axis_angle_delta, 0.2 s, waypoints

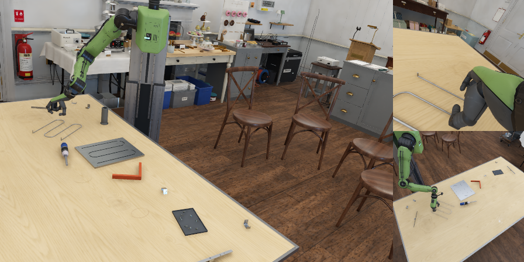R 299 -496 824, 19 -6 -98, -35 -94 -1, 22, tips 17 21 107, 17 73 108, 6 44 75, -10 41 66. Base. Camera 2214 -80 1657, -90 19 -40, 14 98 15

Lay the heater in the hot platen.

position: -0.8 -0.5 0.0; rotation: -0.44 -0.01 -0.90 1.1; gripper: 2.3; thumb: 0.0 0.0 0.0; index: 0.0 0.0 0.0; middle: 0.0 0.0 0.0; ring: 0.0 0.0 0.0
base: 0.0 0.0 5.1
